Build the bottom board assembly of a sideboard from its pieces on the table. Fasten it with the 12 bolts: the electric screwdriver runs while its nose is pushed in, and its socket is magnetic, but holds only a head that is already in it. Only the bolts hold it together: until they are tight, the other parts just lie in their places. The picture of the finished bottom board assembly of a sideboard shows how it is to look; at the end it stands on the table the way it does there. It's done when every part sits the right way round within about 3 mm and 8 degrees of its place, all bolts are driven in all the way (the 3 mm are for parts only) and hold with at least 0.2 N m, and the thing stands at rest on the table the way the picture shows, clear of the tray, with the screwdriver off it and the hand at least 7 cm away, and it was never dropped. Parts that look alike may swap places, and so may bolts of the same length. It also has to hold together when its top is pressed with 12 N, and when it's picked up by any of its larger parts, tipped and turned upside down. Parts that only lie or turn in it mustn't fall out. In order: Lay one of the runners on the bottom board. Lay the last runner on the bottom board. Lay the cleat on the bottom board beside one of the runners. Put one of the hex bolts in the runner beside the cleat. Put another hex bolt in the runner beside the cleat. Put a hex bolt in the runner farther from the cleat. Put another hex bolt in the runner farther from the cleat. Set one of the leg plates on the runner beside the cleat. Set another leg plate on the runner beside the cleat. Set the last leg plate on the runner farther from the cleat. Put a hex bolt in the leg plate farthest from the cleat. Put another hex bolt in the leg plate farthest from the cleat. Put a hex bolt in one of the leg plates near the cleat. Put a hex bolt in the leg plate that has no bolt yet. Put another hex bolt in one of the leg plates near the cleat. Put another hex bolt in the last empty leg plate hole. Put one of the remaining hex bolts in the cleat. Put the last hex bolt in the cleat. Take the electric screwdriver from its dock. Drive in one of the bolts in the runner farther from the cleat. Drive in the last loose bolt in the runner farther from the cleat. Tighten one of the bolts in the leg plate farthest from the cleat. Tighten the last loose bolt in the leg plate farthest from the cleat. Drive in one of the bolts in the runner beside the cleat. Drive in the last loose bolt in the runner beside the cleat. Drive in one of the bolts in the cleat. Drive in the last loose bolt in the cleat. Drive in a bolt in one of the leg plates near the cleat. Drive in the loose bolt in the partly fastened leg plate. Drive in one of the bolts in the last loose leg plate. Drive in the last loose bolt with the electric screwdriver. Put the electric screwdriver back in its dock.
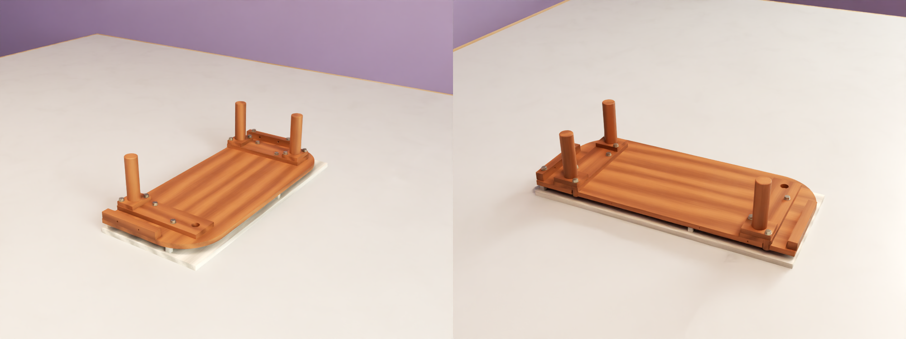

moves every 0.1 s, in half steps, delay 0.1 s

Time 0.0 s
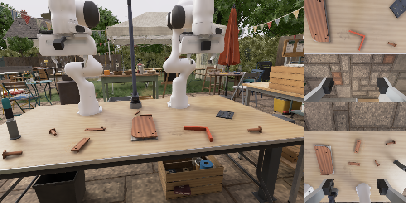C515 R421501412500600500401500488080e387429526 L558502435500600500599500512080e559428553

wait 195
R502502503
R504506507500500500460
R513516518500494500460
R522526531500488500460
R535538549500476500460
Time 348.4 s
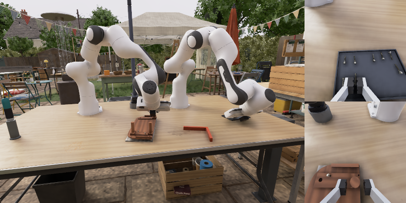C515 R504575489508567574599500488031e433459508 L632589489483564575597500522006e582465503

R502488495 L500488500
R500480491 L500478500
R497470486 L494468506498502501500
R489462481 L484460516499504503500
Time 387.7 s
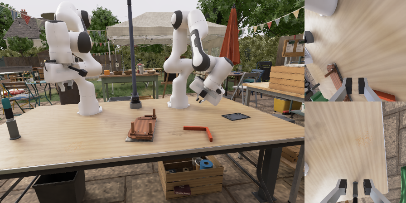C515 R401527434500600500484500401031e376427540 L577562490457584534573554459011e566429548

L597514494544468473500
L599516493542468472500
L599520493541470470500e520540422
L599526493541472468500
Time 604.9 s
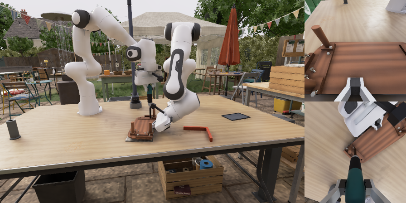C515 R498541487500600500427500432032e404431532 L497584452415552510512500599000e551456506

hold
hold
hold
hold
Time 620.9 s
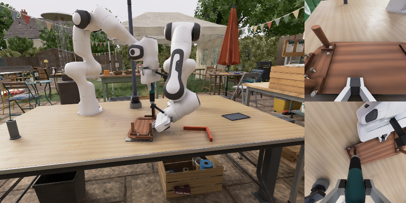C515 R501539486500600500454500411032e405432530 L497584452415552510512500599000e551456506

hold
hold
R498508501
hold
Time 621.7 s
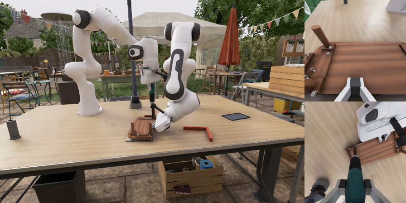C515 R501539486501600500454500411032e405432530 L497584452415552510512500599000e551456506

hold
hold
R500508500
hold
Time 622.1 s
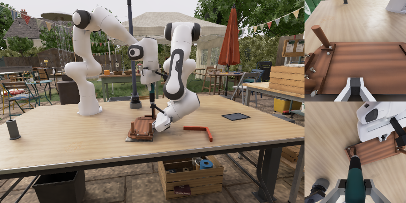C515 R501539486501600500454500411032e405432530 L497584452415552510512500599000e551456506

hold
hold
hold
hold
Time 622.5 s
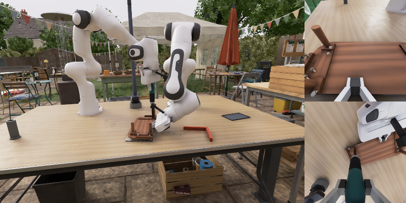C515 R501540486500600500455500411032e406432530 L497584452415552510512500599000e551456506

hold
hold
R500508500
hold
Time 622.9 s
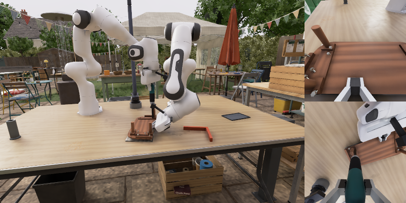C515 R501540486501600500454500411032e406432530 L497584452415552510512500599000e551456506

hold
hold
hold
hold
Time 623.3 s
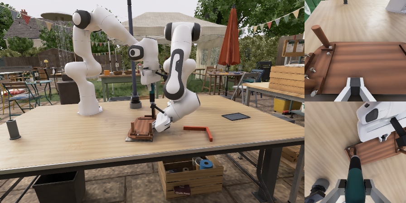C515 R501540486500600500454500411032e406432530 L497584452415552510512500599000e551456506

hold
hold
hold
hold
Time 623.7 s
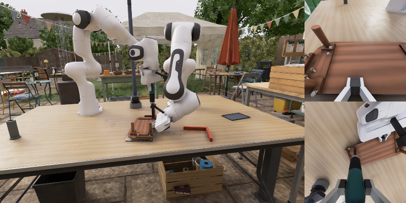C515 R501540486500600500454500411032e406432530 L497584452415552510512500599000e551456506

hold
hold
hold
hold
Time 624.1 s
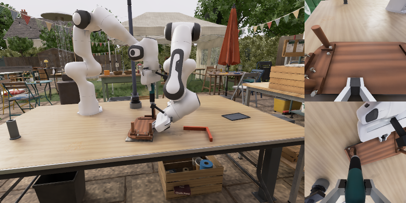C515 R501540486500600500454500411032e406432530 L497584452415552510512500599000e551456506

hold
hold
hold
hold
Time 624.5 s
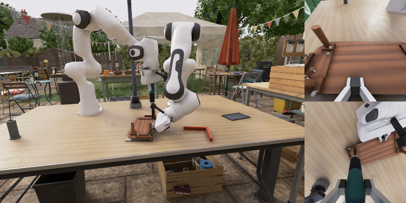C515 R501540486500600500454500411032e406432530 L497584452415552510512500599000e551456506

hold
hold
hold
hold
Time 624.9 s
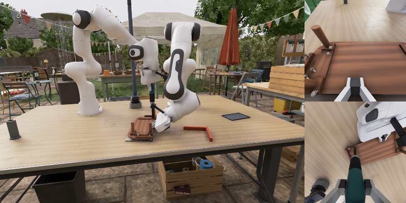C515 R501540486500600500454500411032e406432530 L497584452415552510512500599000e551456506

hold
hold
hold
hold
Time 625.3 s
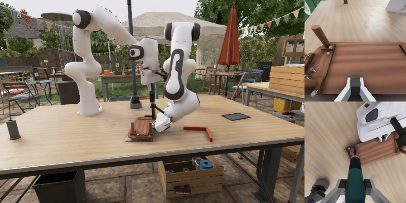C515 R501540486500600500454500411032e406432530 L497584452415552510512500599000e551456506

hold
hold
hold
hold
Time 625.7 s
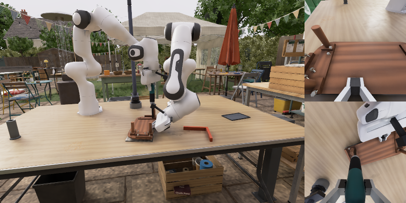C515 R501540486500600500454500411032e406432530 L497584452415552510512500599000e551456506

hold
hold
hold
hold
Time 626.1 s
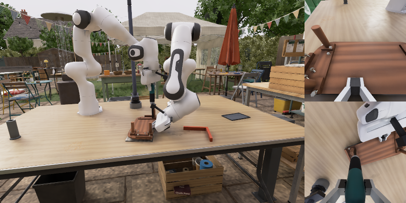C515 R501540486500600500454500411032e406432530 L497584452415552510512500599000e551456506

hold
hold
hold
hold
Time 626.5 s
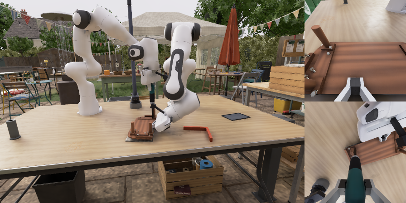C515 R501540486500600500454500411032e406432530 L497584452415552510512500599000e551456506

hold
hold
hold
hold
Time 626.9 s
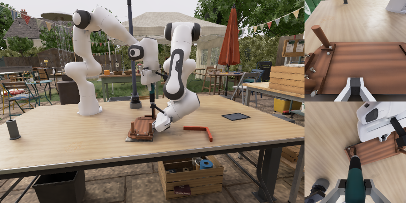C515 R501540486500600500454500411032e406432530 L497584452415552510512500599000e551456506

hold
hold
hold
hold
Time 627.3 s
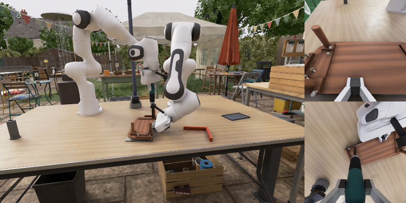C515 R501540486500600500454500411032e406432530 L497584452415552510512500599000e551456506

hold
hold
hold
hold
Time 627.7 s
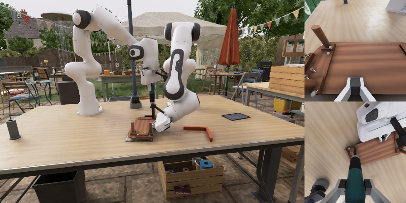C515 R501540486500600500454500411032e406432530 L497584452415552510512500599000e551456506

hold
hold
hold
R498504501
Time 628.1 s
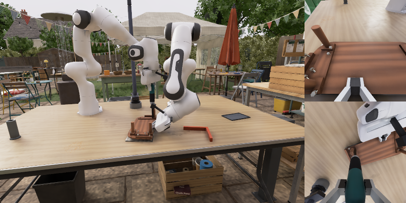C515 R501540486500600500454500411032e406432530 L497584452415552510512500599000e551456506

R498500501
R500492500
R499482498
R498462497
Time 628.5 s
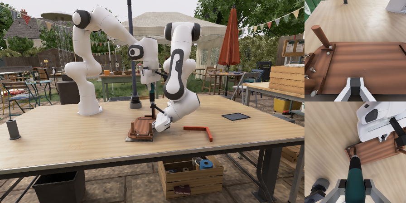C515 R501539486501600500454500411032e405432530 L497584452415552510512500599000e551456506

R498440497
R500428500
R505426504
R520448519
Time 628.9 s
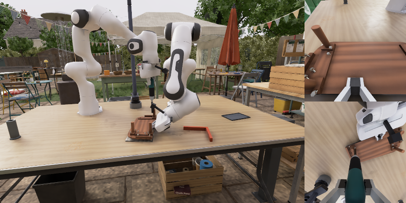C515 R501529486501600500454500411032e402430534 L497584452415552510512500599000e551456506

R532478532
R531500535
R523504524
R512504509
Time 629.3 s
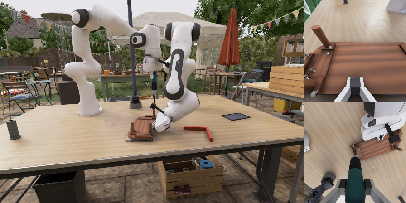C515 R506522491500600499454500411032e402430536 L497584452415552510512500599000e551456506

hold
hold
hold
R500498500
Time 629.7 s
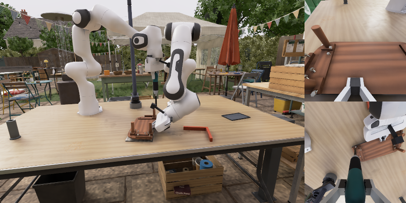C515 R507523493501600500454500411032e403430535 L497584452415552510512500599000e551456506

hold
hold
hold
hold
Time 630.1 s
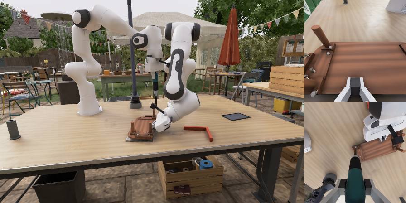C515 R507523493501600500454500411032e403430535 L497584452415552510512500599000e551456506

hold
hold
hold
hold
